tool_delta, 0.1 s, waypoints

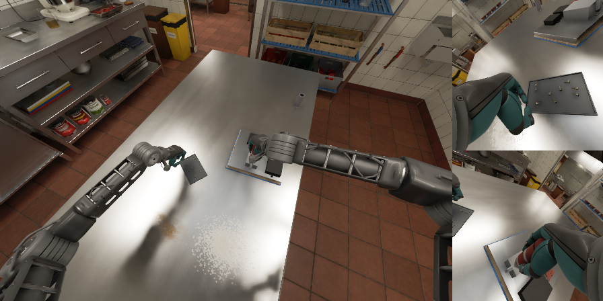R 120 549 316, 0 100 -3, -20 3 98, 27, tips 15 26 124, 24 67 125, 6 68 126, -11 43 56. L -234 682 348, -4 100 -8, -48 -8 -87, 2, tips 18 -35 107, 18 -59 108, 7 -44 74, -10 -40 66. Base. Head 1 58. Camera 1477, 0 85 52, 100 0 0

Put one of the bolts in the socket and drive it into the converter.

R500500498501500500485t503531489i498485495m500486494 L500499500t500499500i500500500m500500500r500500500 B500500500 E503501
